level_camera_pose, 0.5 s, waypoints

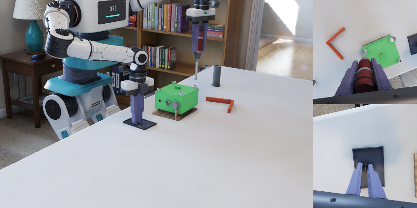R -58 596 1476, 0 100 0, 77 0 63, 14. L 188 338 1660, 0 100 0, -74 0 -67, 34. Camera 615, 1 34 94, 100 -3 0
R486649619500600500577500563014 L547585665500600500426500433034

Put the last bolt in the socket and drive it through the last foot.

R486649618500600500578500563010 L547584665500600500426500433000
